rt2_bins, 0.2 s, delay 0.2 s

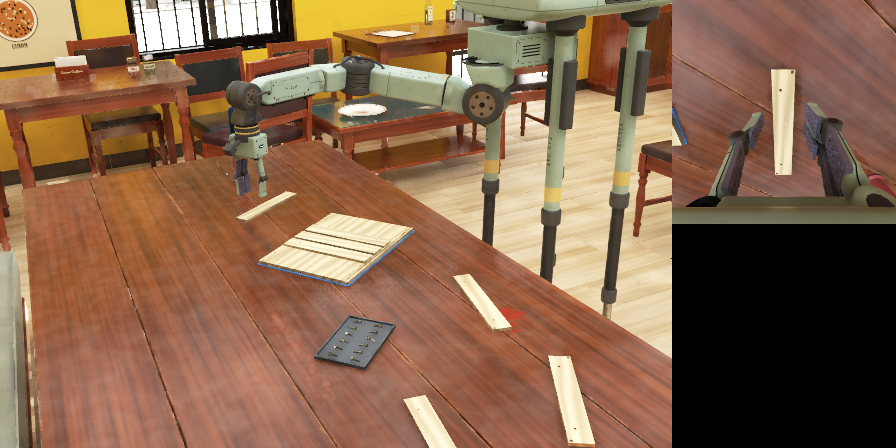R 845 -143 69, 0 0 -100, 54 -84 0, 52. Base. Camera 1301 1536 690, -35 -85 -39, -92 40 -5

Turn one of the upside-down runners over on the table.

0 131 130 127 128 128 128 145 128 128 128
